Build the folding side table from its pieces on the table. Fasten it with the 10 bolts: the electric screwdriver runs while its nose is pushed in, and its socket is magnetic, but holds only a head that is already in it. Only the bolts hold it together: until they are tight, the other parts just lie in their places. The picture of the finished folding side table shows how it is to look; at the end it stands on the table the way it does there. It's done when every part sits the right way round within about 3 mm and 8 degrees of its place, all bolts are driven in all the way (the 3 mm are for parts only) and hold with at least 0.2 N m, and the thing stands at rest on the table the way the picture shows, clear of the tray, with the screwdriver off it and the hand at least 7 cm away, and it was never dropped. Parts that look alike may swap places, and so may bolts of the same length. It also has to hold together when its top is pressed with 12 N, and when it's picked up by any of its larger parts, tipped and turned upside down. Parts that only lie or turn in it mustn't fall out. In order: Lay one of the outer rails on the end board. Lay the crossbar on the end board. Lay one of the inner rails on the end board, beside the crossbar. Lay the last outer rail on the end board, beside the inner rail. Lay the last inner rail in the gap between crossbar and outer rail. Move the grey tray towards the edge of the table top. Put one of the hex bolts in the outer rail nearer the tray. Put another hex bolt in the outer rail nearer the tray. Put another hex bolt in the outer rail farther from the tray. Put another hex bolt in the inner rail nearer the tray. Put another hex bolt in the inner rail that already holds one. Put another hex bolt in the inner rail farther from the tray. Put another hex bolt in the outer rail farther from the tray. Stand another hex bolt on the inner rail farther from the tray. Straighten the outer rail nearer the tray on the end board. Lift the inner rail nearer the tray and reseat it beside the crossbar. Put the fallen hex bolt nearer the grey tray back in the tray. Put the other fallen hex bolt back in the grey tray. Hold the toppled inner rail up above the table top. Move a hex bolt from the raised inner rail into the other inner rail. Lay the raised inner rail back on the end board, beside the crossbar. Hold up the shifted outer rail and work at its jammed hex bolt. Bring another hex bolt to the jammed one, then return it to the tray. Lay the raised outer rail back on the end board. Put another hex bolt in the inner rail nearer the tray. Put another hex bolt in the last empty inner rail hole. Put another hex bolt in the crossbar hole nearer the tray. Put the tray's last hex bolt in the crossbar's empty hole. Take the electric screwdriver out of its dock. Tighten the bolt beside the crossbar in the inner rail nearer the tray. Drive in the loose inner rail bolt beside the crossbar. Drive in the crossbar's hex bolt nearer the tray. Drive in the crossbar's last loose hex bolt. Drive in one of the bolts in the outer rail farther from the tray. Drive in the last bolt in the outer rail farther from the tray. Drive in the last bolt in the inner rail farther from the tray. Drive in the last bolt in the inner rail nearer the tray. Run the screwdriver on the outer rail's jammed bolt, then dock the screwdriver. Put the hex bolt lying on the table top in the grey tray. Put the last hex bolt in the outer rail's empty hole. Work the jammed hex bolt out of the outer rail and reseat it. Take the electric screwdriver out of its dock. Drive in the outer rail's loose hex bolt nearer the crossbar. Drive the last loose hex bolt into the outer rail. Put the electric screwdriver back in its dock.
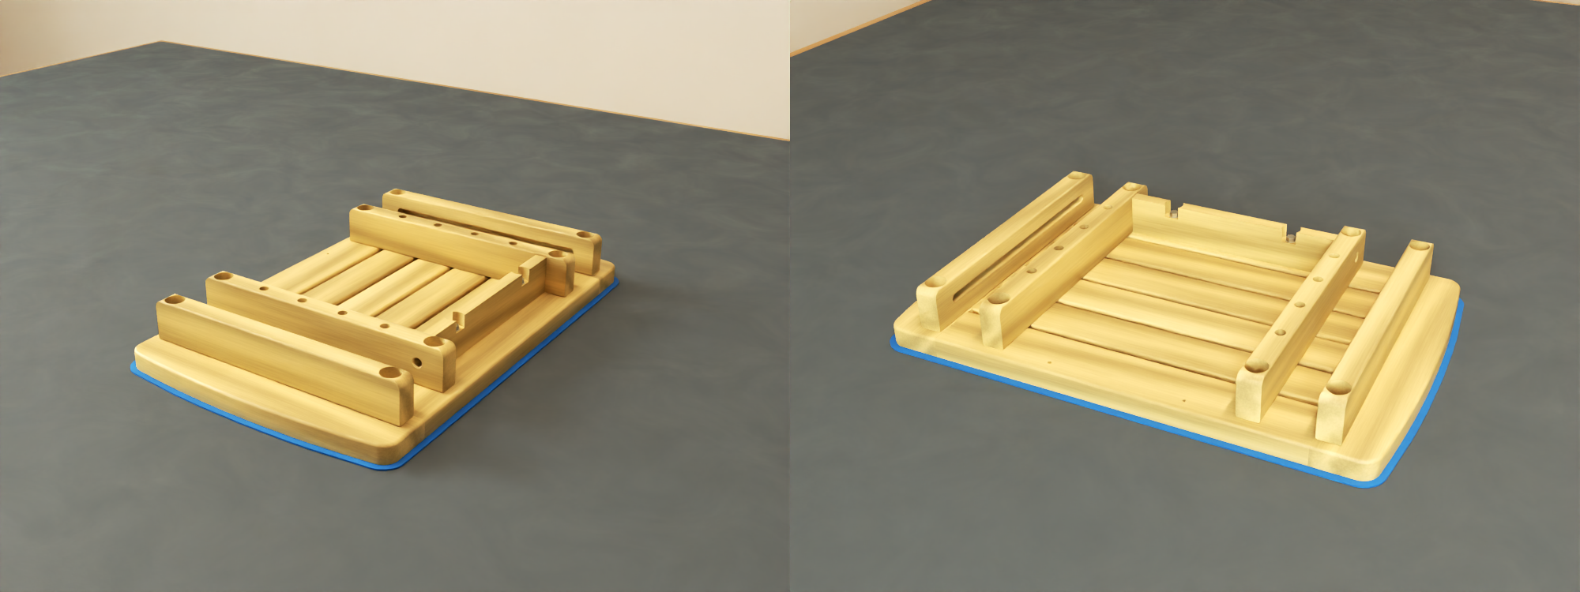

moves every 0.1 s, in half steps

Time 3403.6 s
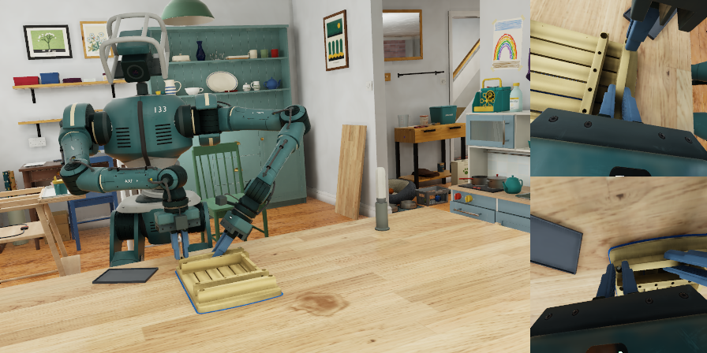C509 R437599556500600500591500542013e366543581 L458603563440577478465499594013e524518626

hold
hold
hold
hold
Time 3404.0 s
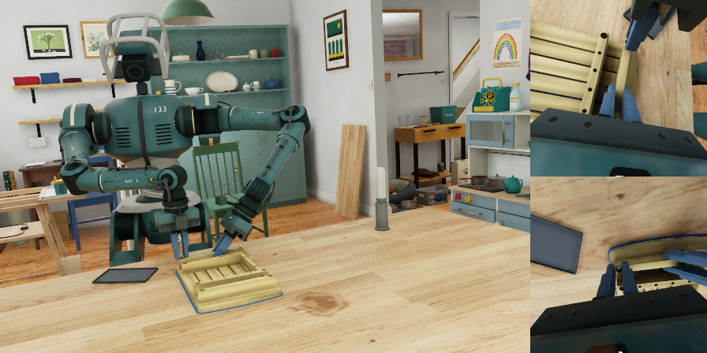C509 R437599556500600500591500542013e366543581 L458603563440577478465499594013e524517626

hold
hold
R500500500500500500487
hold
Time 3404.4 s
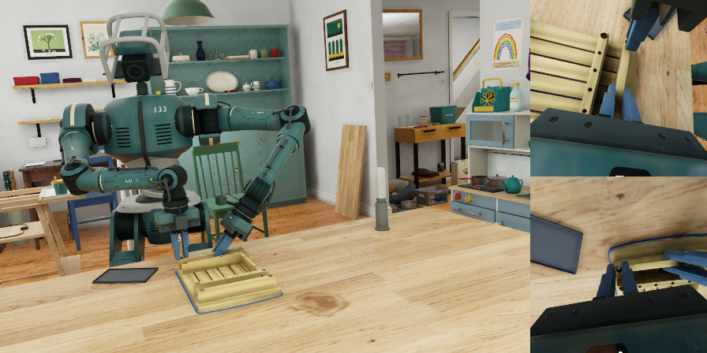C509 R437599556500600500591500542012e366543581 L458603563440577478465499594013e524517626

hold
hold
hold
hold
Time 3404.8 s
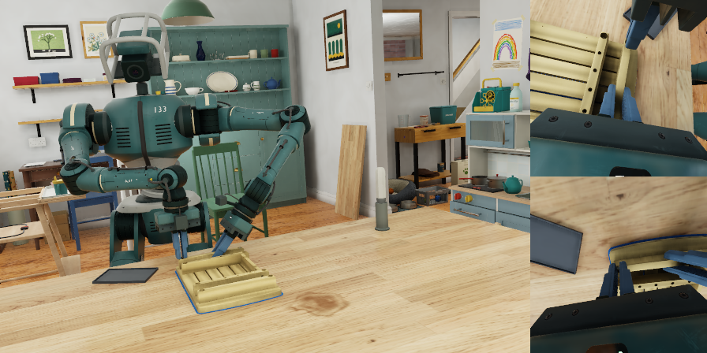C509 R437599556500600500591500542006e366543580 L458603563440577478465499594013e524518626

hold
hold
hold
hold
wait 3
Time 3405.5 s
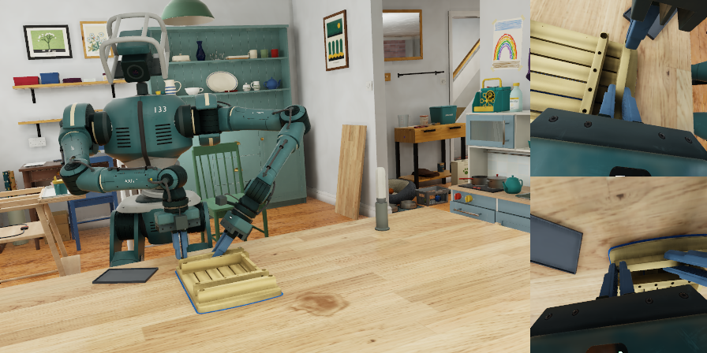C509 R437599556500600500591500542006e366543580 L458603563440577478465499594013e524518626

hold
hold
hold
hold
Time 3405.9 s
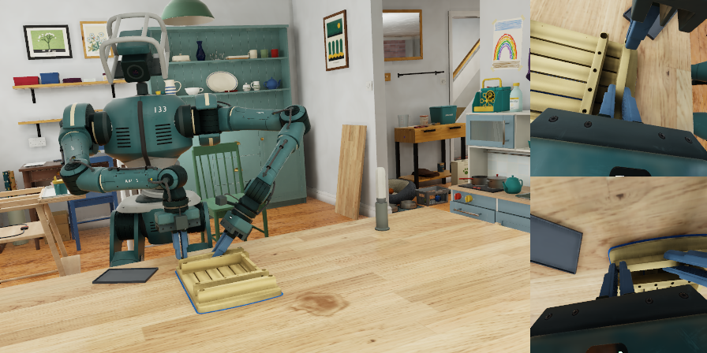C509 R437599556500600499591500542006e366543580 L458603563440577478465499594013e524518626

hold
hold
hold
hold
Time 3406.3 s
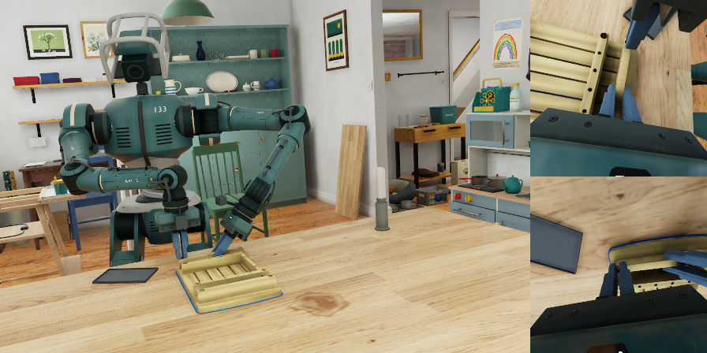C509 R437599556500600499591500542006e366543580 L458603563440577479465499594013e524518626

hold
hold
hold
hold
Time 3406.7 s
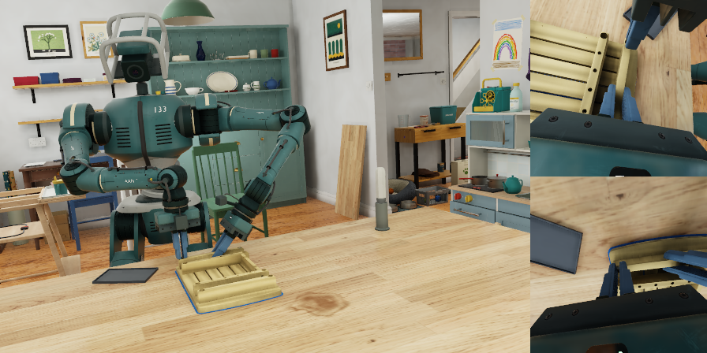C509 R437599556501600500591500542006e366543580 L458603563440577479465499594013e524518626

hold
hold
hold
hold
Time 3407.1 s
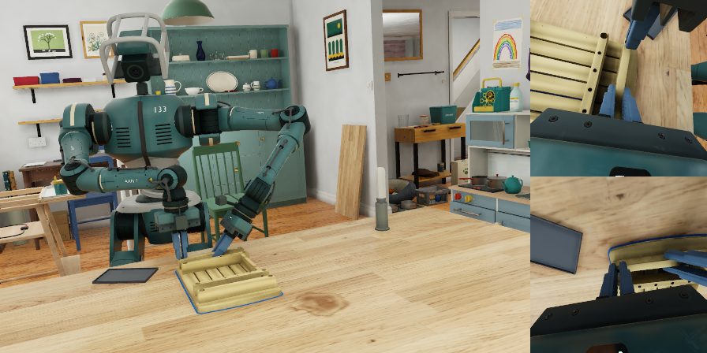C509 R437599556501600500591500542006e366543580 L458603563440577478465499594013e524518626

hold
hold
hold
hold
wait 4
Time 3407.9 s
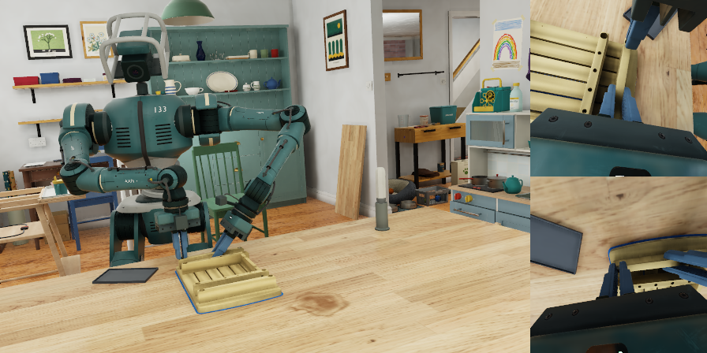C509 R437599556501600500591500542006e366543580 L458603563440577478465499594013e524518626

hold
hold
hold
hold
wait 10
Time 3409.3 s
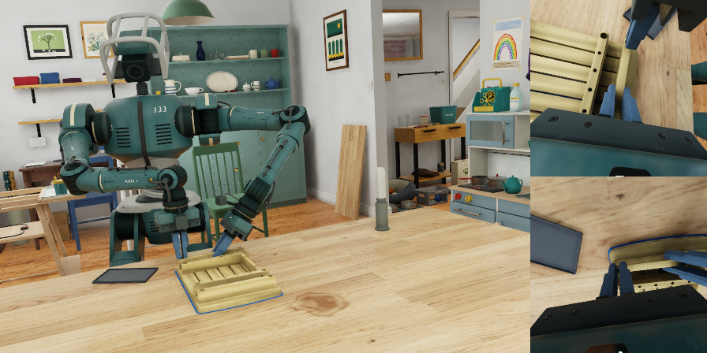C509 R437599556501600500591500542006e366543580 L458603563440577478465499594013e524518626

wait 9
L500502500
L500504500
L500506500
hold
L501508498
hold
hold
hold
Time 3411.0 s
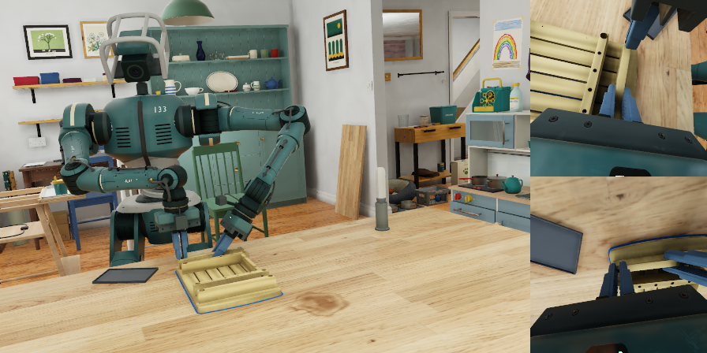C509 R437599556500600500591500542006e366543581 L458603563440577478465499594013e524518626

hold
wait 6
R500498500
hold
R500496500
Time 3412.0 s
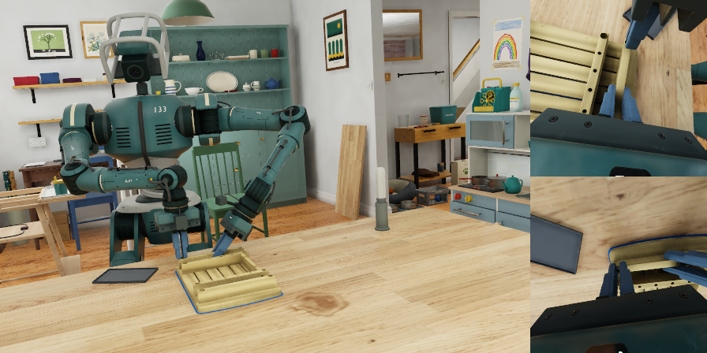C509 R437599556500600500591500542006e366543581 L458603563440577478466499594013e524518626

hold
R500494500
R500492500
hold
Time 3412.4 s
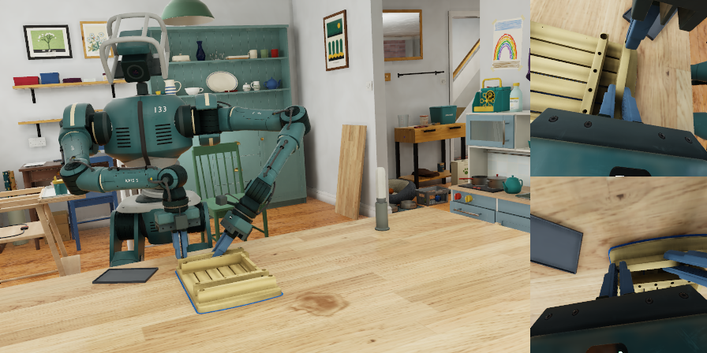C509 R437599556500600500591500542006e366543580 L458603563439576478466499594013e524518626

R500492500
R501492498
R501492498
hold
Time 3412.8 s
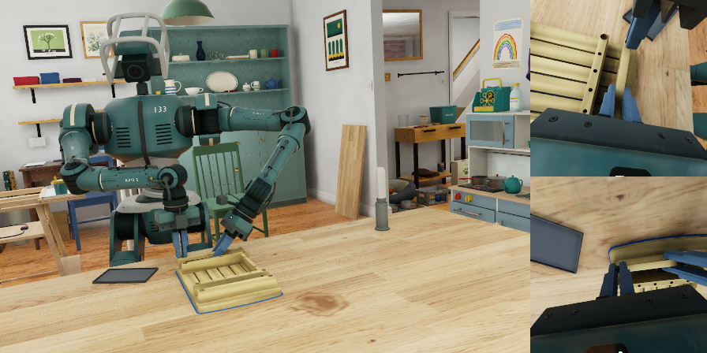C509 R437598556500600500591500542006e366542580 L458603563439576478466499594013e524518627

hold
hold
hold
L500510500
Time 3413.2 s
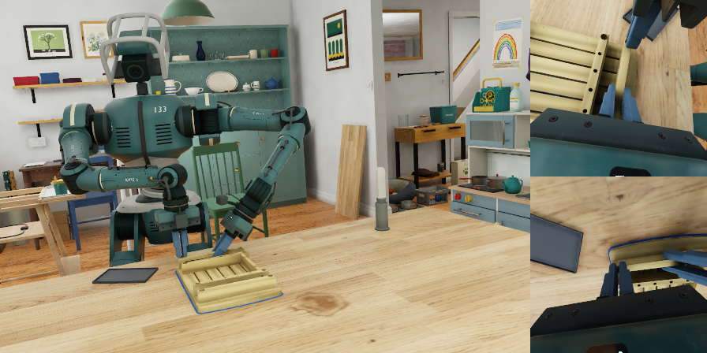C509 R437598556500600500591500542005e366542580 L458603563439576478465499594013e524518627

hold
hold
hold
hold
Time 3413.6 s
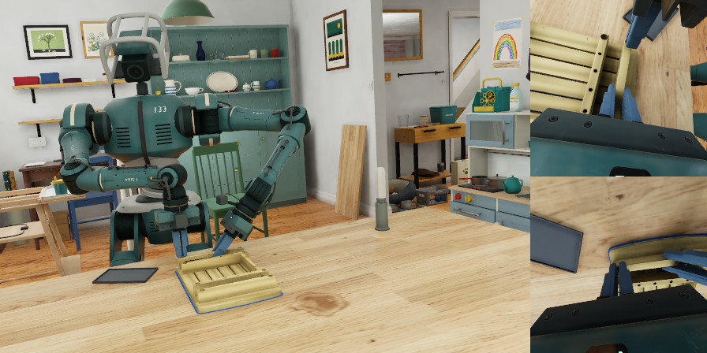C509 R437598556500600500591500542004e366542580 L458603563439576478465499594013e524518627

hold
hold
hold
hold
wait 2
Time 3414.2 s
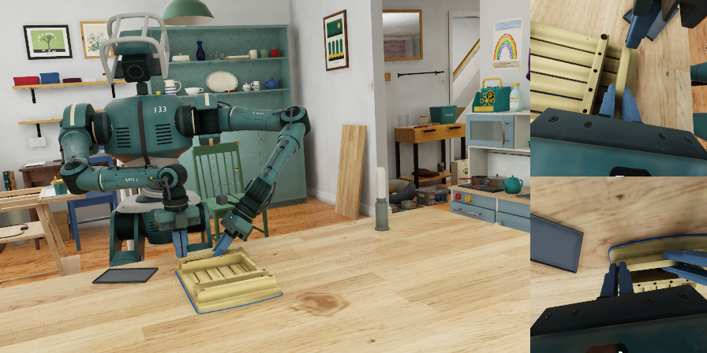C509 R437598556500600500591500542004e366542580 L458603563439576478465499594013e524518627

hold
hold
hold
hold
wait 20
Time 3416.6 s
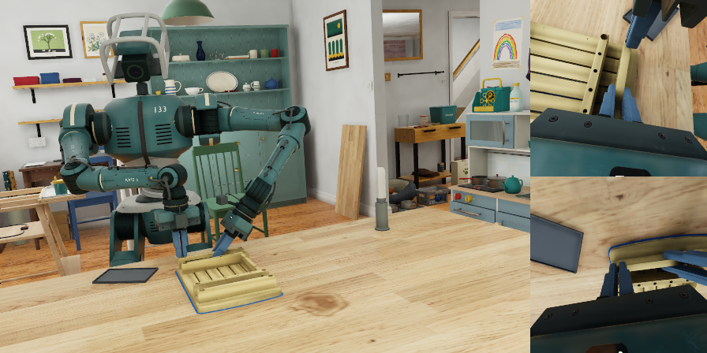C509 R437598556500600500591500542004e366542580 L458603563439576478465499594013e524518627

hold
hold
hold
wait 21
R500498500
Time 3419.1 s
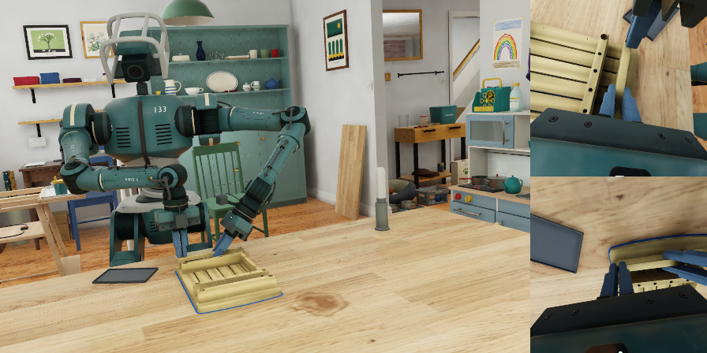C509 R437598556500600500591500542004e366542580 L458603563439576478465499594013e524518627

R500500500
hold
R501502498
R500502500
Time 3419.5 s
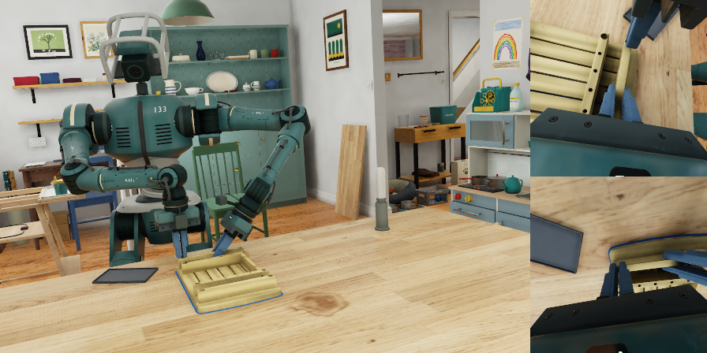C509 R437599556500600500591500542004e366542580 L458603563440577478465499594013e524518626

R500504500
hold
R500504500
hold
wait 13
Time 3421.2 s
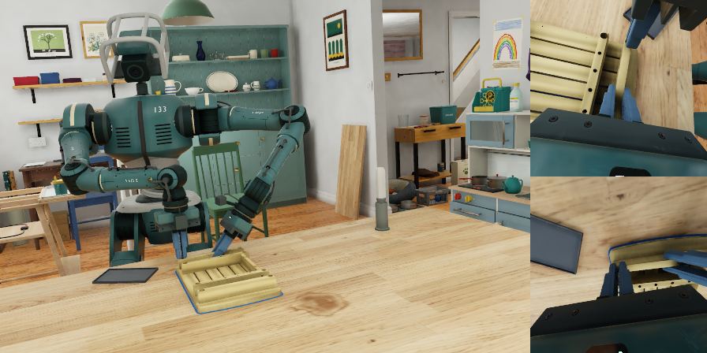C509 R437599556500600500591500542004e366543581 L458603563440577478465500594013e524517626

hold
hold
hold
hold
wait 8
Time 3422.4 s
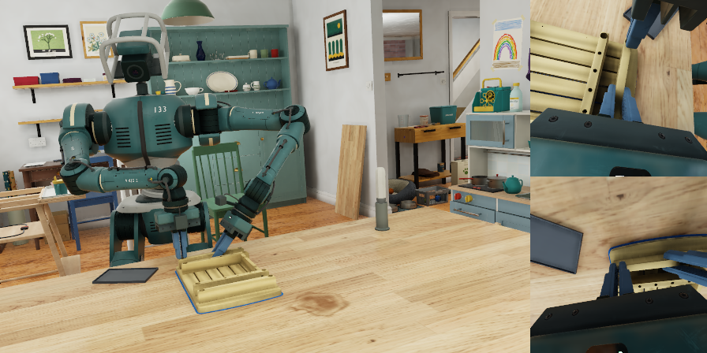C509 R437599556500600500591500542004e366543581 L458603563440577478465500594013e524517626

hold
hold
hold
hold
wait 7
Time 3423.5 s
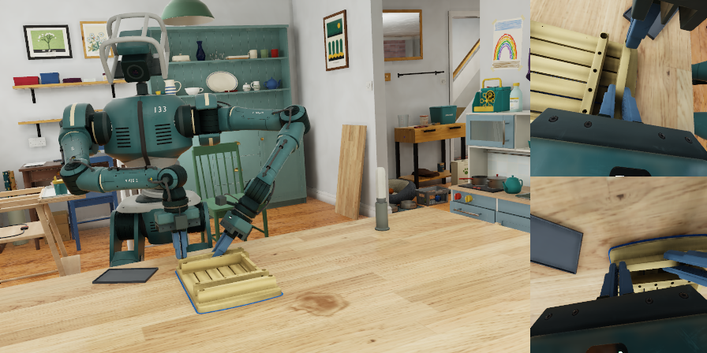C509 R437599556500600500591500542004e366543581 L458603563440577478465500594013e524518626

hold
hold
hold
hold
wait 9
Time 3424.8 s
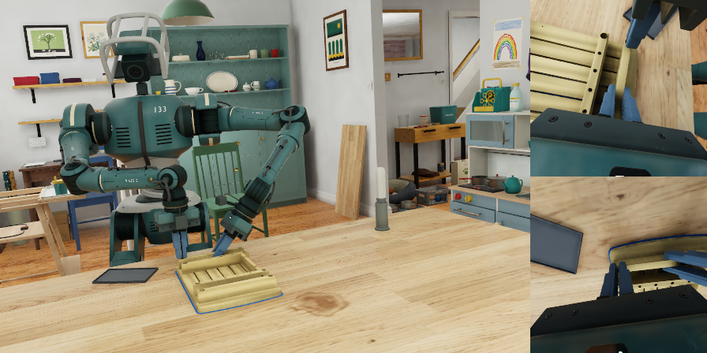C509 R437599556500600500591500542004e366543581 L458603563440577478465499594013e524518626

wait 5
L500508500
L500510500
L500512500
L500514500
hold
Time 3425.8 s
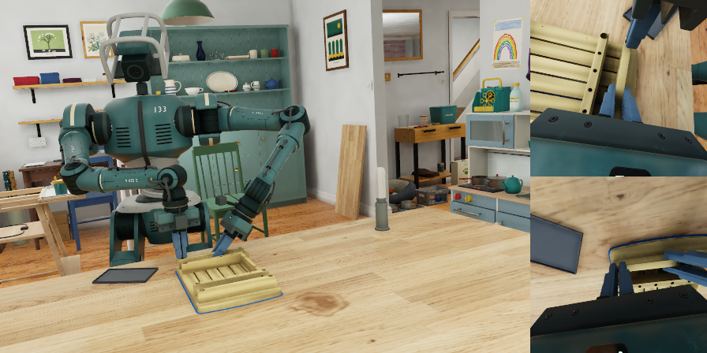C509 R437599556500600499591500542004e366543581 L458603563440577478465500594013e524518626

hold
hold
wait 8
R501500498
R500498500
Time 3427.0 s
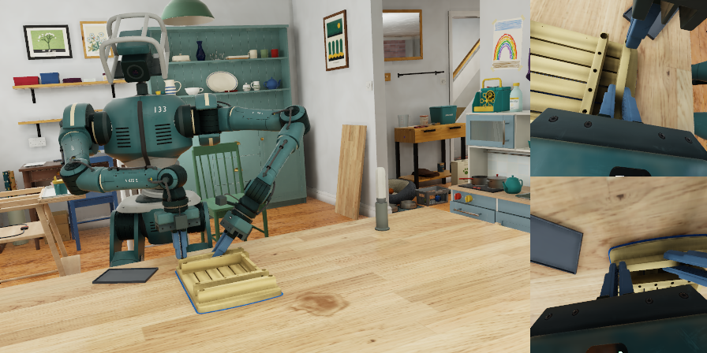C509 R437599556500600500591500542004e366543581 L458603563440577478465499594013e524518626

hold
R500496500
R500494500
hold
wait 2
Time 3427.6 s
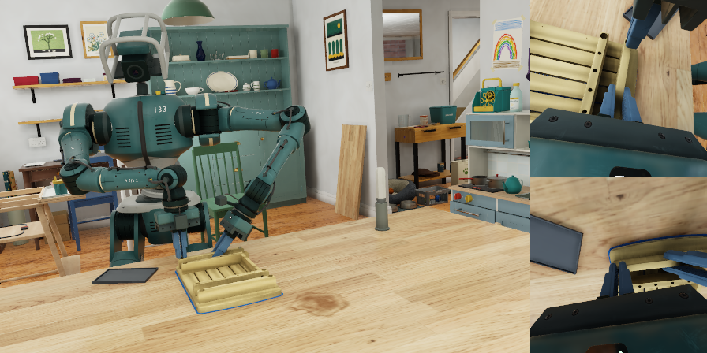C509 R437599556501600499591500542004e366543580 L458603563440577478465499594013e524518626

hold
hold
hold
hold
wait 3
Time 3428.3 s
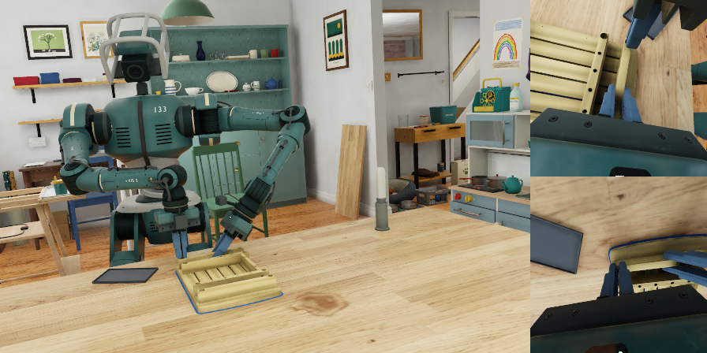C509 R437599556501600499591500542004e366543580 L458603563440577478465499594013e524518626

R501494498502508501500
R501494498502522501500
R501494498500534500500
R500494500500538500500
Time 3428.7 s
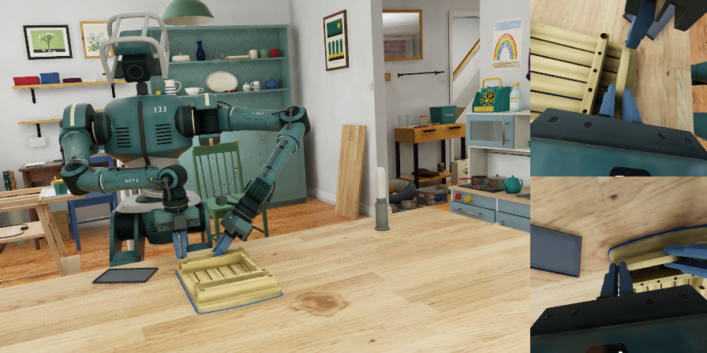C509 R437599556500600500596500529004e366543581 L458603563439577478465499594013e524518626

R500496500500538500500
R501496498500538500500
R501496498500538500500
R501496498500538500500
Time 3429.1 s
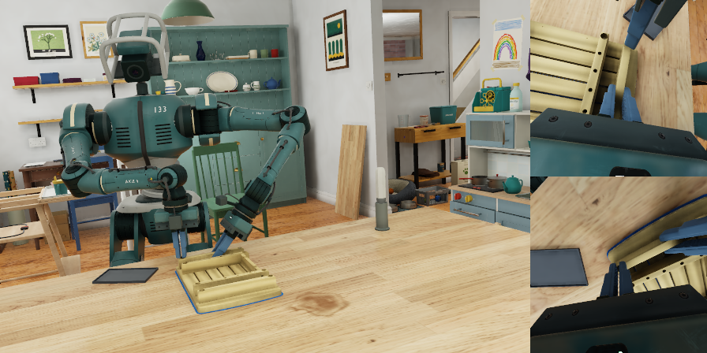C509 R437599556500600500600500500005e366545582 L458603563439577478465499594013e524518626

R501496498500536500500
R501496498500536500500
R500498497500530500500
R498498499500516500500
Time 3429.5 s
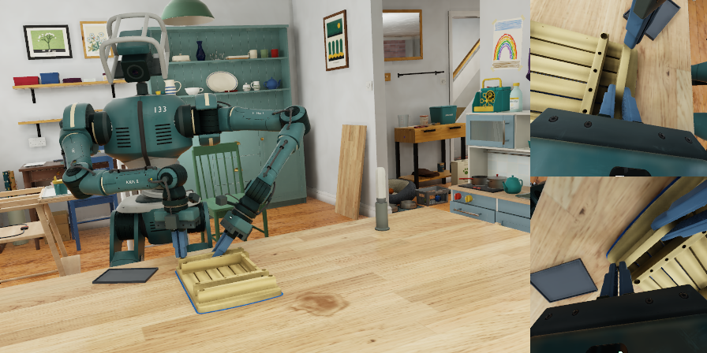C509 R437598556500600500597500475002e367546582 L458603563440577478465499594013e524518626

R501498498
hold
R501502498 L501502498500500500500
R500500500500500500500
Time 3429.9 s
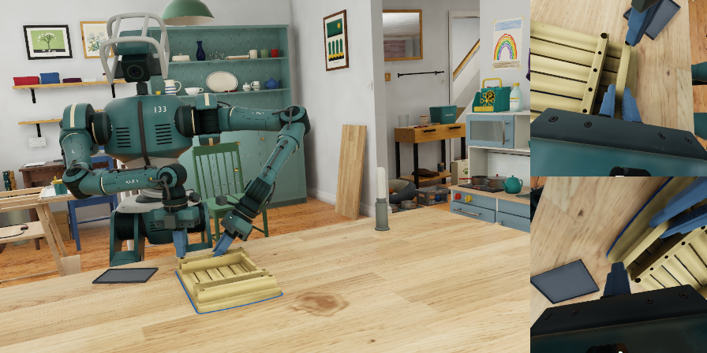C509 R437598556500600499596500473000e366546582 L458603563440577478465499594013e524518626

R500500500
hold
hold
hold
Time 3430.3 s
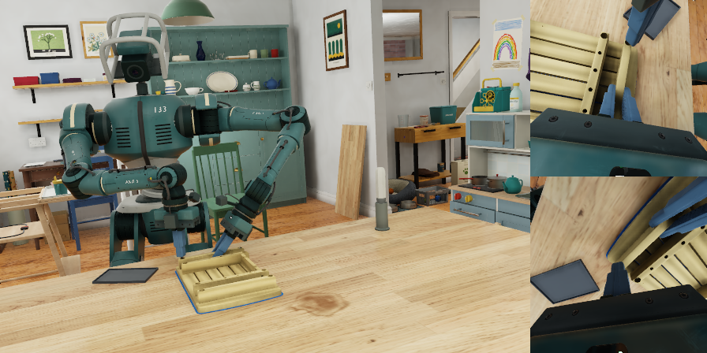C509 R437598556500600499596500473000e366546582 L458603563440577478465499594013e524518626

hold
hold
hold
hold
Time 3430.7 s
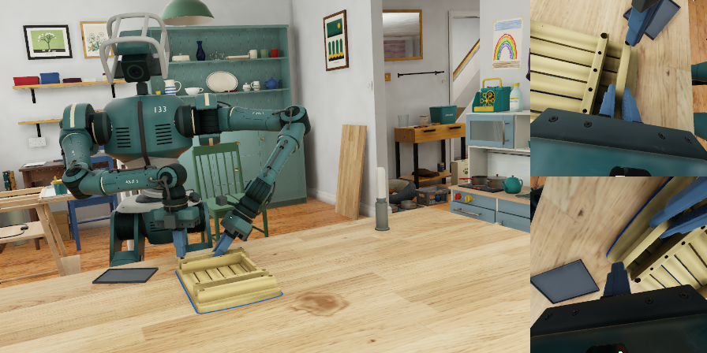C509 R437598556500600499596500473000e366546582 L458603563440577478465499594013e524518626

hold
hold
hold
hold
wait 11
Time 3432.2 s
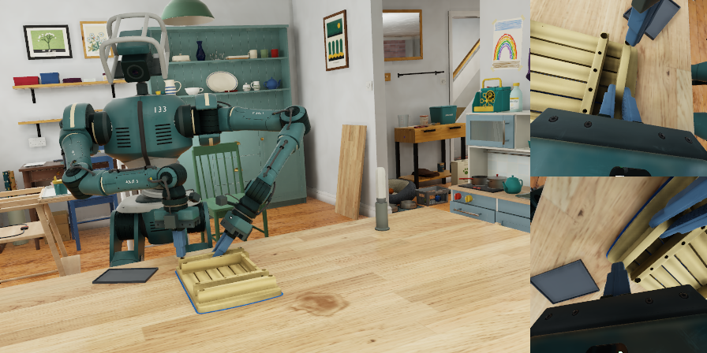C509 R437598556500600499596500473000e366546582 L458603563440577478465499594013e524518626

hold
hold
hold
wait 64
R500500500500498500526
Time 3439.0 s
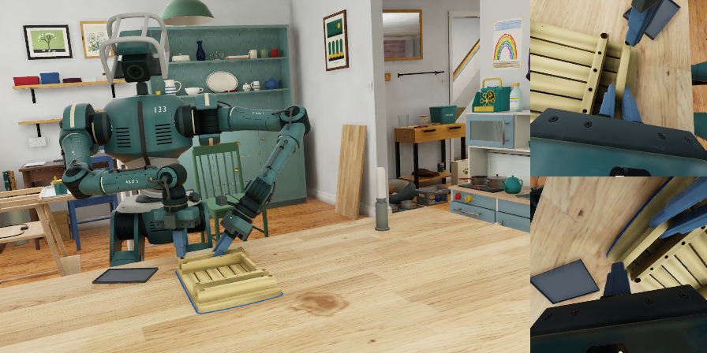C509 R437598556500600499596500473000e366546582 L458603563440577478465499594013e524518626

R500498500500492500500
R501494498500486500500
R500492497500478500500
R500490500500470500500
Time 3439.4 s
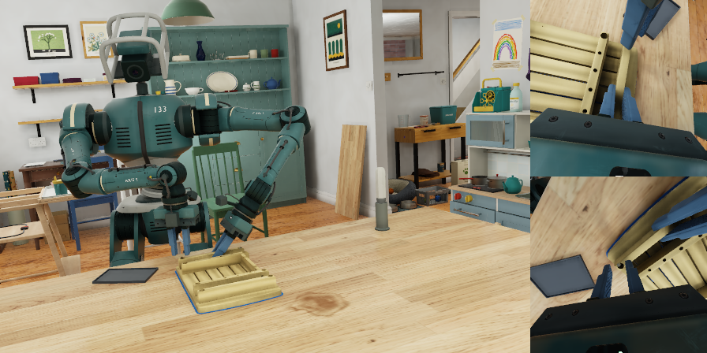C509 R437597556500600499599499486026e366545582 L458603563440577478465499594013e524518626

R500490500500468500500
R500490500502466501500
R500490500502466501500
R501490498500466500500
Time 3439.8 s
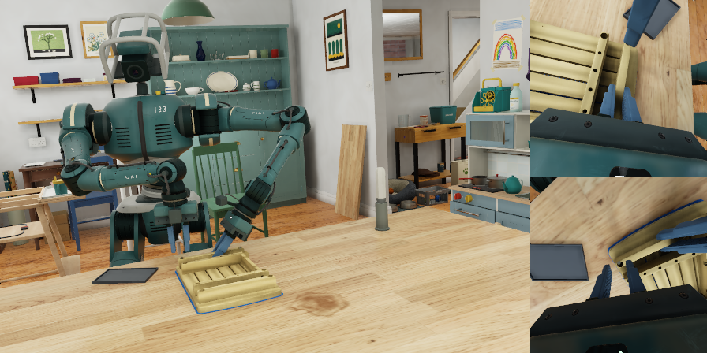C509 R437594556500600500599500511026e366543581 L458603563440577478465499594013e524518626

R500490500500466500500
R500490500500466500500
R500490500500470500500
R500490500500474500500
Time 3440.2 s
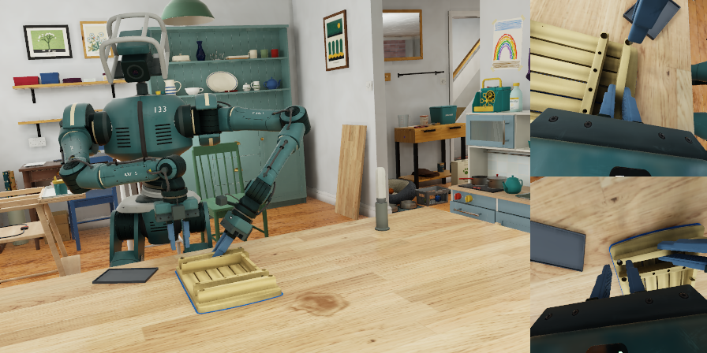C509 R437592556500600500594500534026e366542580 L458603563440577478465499594013e524518626

R500494500500482500500
R500498500500488500500
hold
hold
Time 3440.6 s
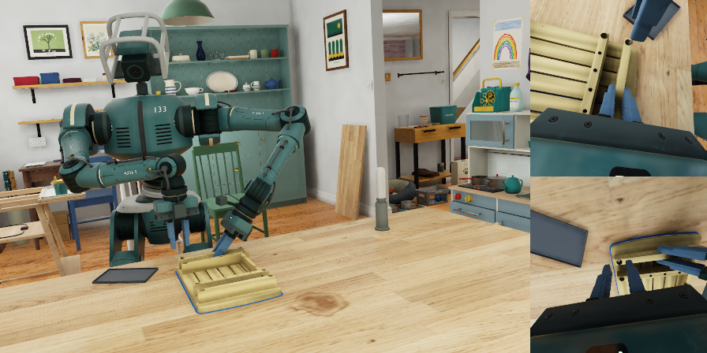C509 R437591556500600500591500542026e366541580 L458603563440577478465499594013e524518626

hold
R500500500
hold
hold
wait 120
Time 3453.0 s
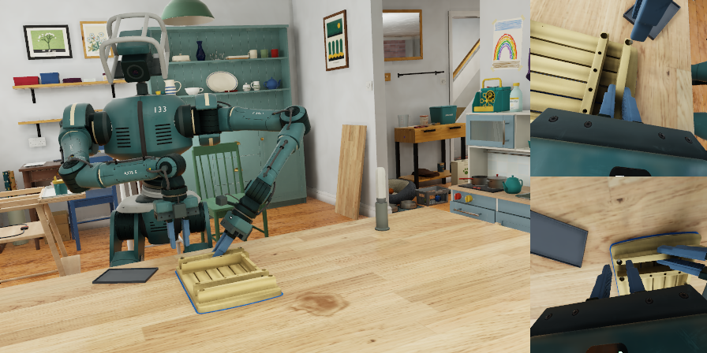C509 R437591556500600500591500541026e366541580 L458603563440577478465499594013e524518626

hold
hold
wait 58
R498498499501502498500
R497496498501508496500
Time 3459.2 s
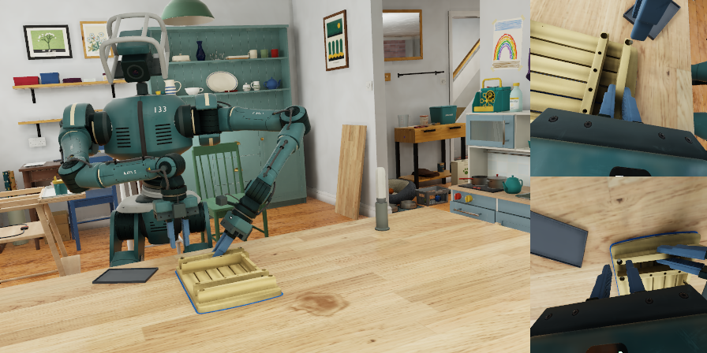C509 R437591556501600500592499540026e365541580 L458603563440577478465499594013e524518626

R495496496504516491500
R492494497508522486500e469508494
R490494497509526482500
R491494496510528480500
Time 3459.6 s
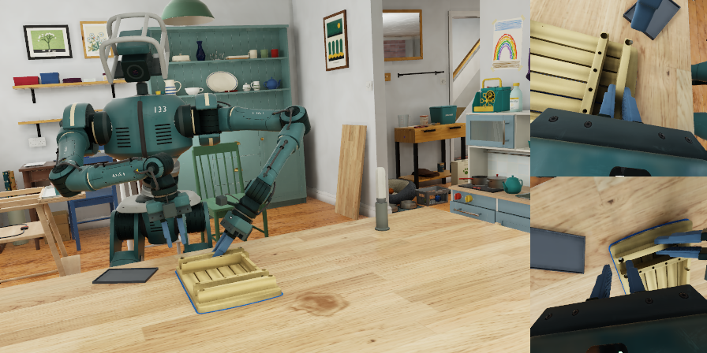C509 R435590555513599504596487524026e359543579 L458603563440577478465499594013e524518626

R489496494512530481500
R488494493515530481500
R486496495516530482500
R489498494516530482500
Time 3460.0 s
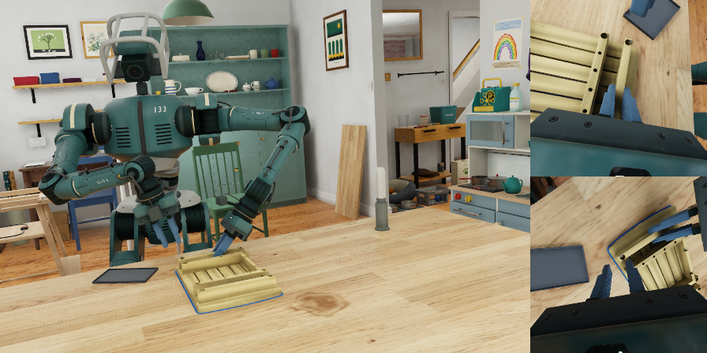C509 R432589554528595510596472499026e351548579 L458603563440577478465499594013e524518626

R489498494516528482500
R488498493518528483500
R486500495519528485500
R489500494521526483500
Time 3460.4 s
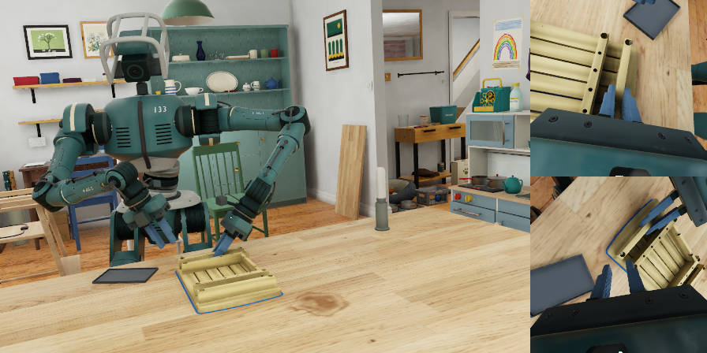C509 R429589553542589516589462475026e344554582 L458603563440577478465499594013e524518626

R488500493521526483500
R488502493522526484500
R488506496524524485500
R491508496525524484500
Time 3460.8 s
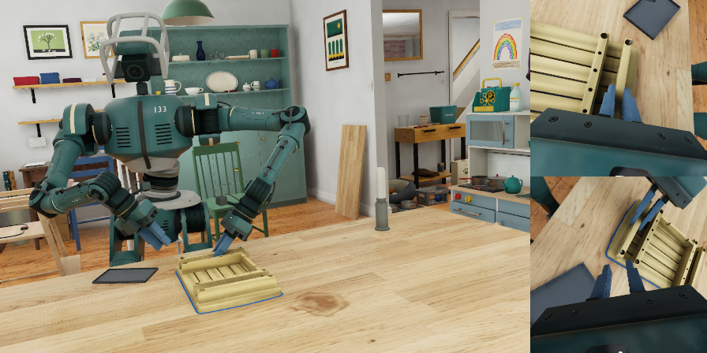C509 R427589552556580521577458452026e339559585 L458603563440577478465499594013e524518626

R492508494525524484500
R492510494525524487500
R494512495527522488500
R497514498528522486500
